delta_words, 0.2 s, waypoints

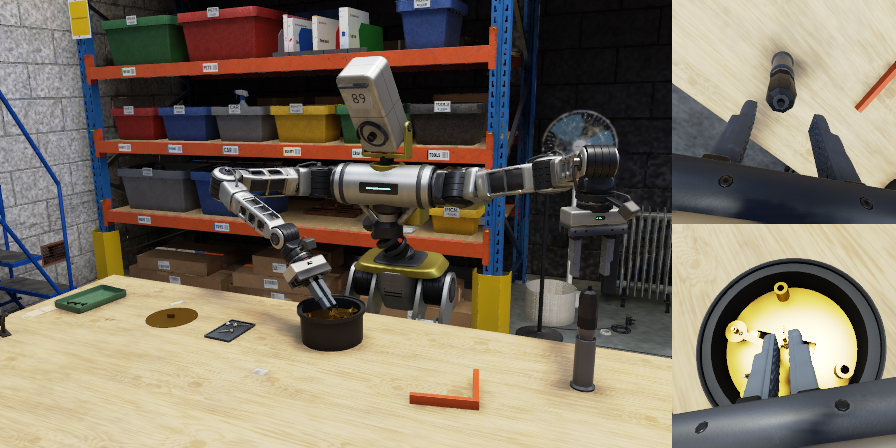R -34 513 1341, 52 71 -47, -68 1 -73, 10. L 481 352 1070, 0 100 0, -100 0 -9, 50. Base. Camera 602, -1 23 97, 100 3 0

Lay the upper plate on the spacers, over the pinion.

R right 4 up 21 near 3 cw 1 L right 0
